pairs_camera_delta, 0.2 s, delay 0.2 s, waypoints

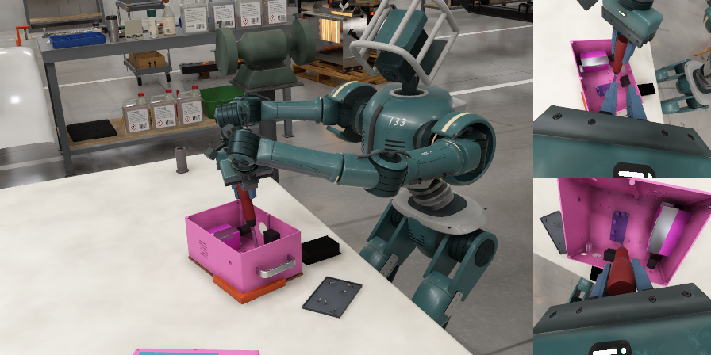R -55 43 1604, 19 95 23, -85 4 53, 34. L -41 14 1452, 3 36 93, 97 -22 5, 17. Base. Camera 833, -5 -93 -38

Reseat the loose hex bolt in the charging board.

R: position x=+0 y=-21 z=-10 rotation rx=+0.1 ry=+0.0 rz=+0.1 grip=-34 | L: position x=+0 y=-1 z=-1 rotation rx=+0.0 ry=+0.0 rz=+0.1 | base forward=+0 left=+0 turn_left=+0.0
